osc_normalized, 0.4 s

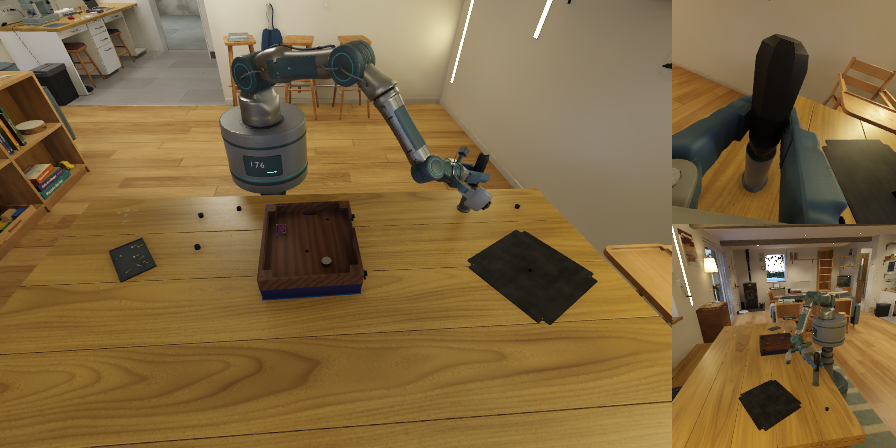R 388 771 906, -25 92 -29, 97 25 -3, 31. Base. Camera 1226 201 1467, -74 7 -67, 7 100 2

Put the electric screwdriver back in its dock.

[0.000, 0.006, -0.004, 0.005, -0.008, 0.002, -0.25, 0.000, 0.000, 0.000]
